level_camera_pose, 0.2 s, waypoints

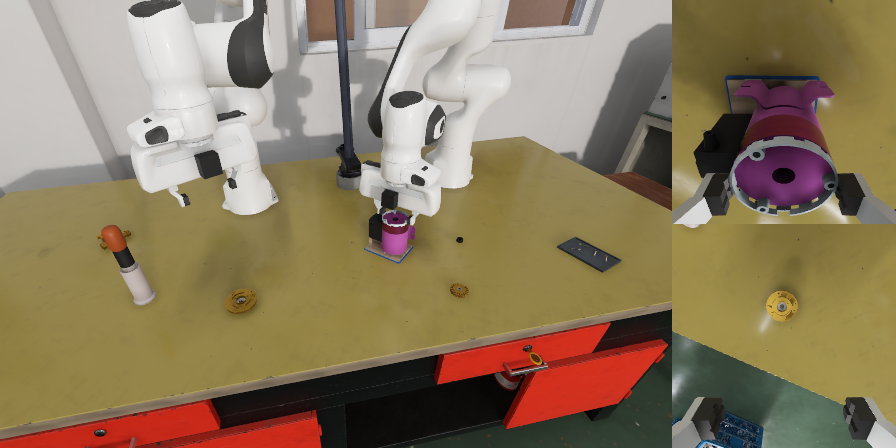R -244 276 531, 0 100 0, 77 0 64, 80. L 133 448 693, -1 100 0, 81 1 -59, 68. Camera 563, -2 56 83, 100 4 0
R439569383500600500577500564080 L533612423499600500581501441068

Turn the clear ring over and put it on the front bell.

L533612423499600500581501441080
